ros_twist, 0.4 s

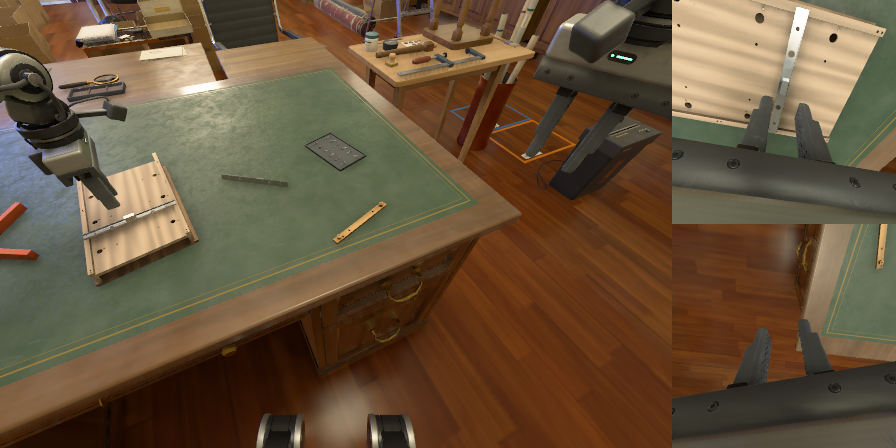R 390 -254 266, 0 -1 -100, 70 71 0, 30. L 483 415 102, -2 1 -100, -83 -56 1, 26. Base. Head 0 50. Camera 117 0 460, 64 0 -77, 0 -100 0

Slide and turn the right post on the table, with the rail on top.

right_twist: {linear: {x: 0.000, y: 0.000, z: 0.000}, angular: {x: 0.00, y: 0.00, z: 0.00}}
right_gripper: {position: 0.030}
left_twist: {linear: {x: 0.003, y: 0.023, z: 0.007}, angular: {x: 0.00, y: 0.00, z: 0.37}}
left_gripper: {position: 0.026}
cmd_vel: {linear: {x: 0.000, y: 0.000}, angular: {z: 0.000}}
head: {pan: 0.00, tilt: 0.00}
